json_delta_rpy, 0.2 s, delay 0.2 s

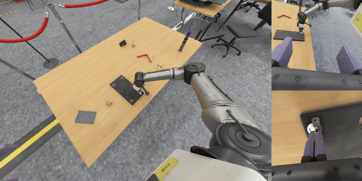R 498 -277 811, 0 0 -100, -20 98 0, 0. L 382 318 1170, 0 -100 -9, -100 0 7, 94. Base. Head -36 62. Camera 212 -37 1512, 38 -27 -89, -59 -81 0

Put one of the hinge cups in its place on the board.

{"right": {"position": {"x": 1.2, "y": -0.2, "z": -0.7}}}
